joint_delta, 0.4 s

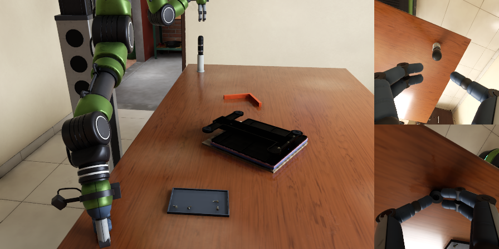R joints 90 17 55 20 -38 148, 104 -736 5, -2 4 -100, -35 94 5, 15, tips 0 -16 129, 12 16 130, -12 16 130. L joints 49 11 113 -27 -93 -143, 344 603 293, -1 0 -100, -9 100 0, 47, tips 0 33 129, 12 -31 130, -12 -31 130. Torso joints 738. Base. Camera 302 -1240 511, -2 90 -42, 100 2 -2

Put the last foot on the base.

R500484554485464520485t500505498i500496499m500496499 L500500500500500500501t500500500i500500500m500500500 B500500500
